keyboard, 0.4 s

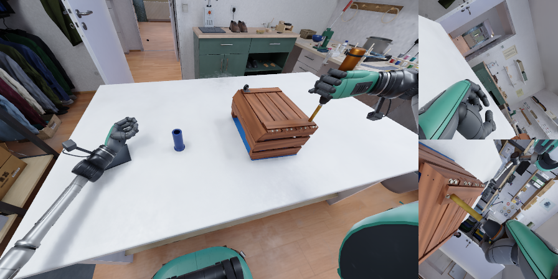R 351 197 451, -48 13 87, -86 15 -49, 0, tips 34 64 102, 20 39 66, 5 38 66, -10 34 62, -22 32 59. L -256 364 412, 86 -20 47, 48 -1 -88, 1, tips 18 -35 107, 18 -59 108, 7 -43 75, -10 -40 66, -21 -39 59. Base. Head -14 37. Camera 1243, 3 74 68, 100 -4 0

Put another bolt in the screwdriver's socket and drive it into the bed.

L> x1
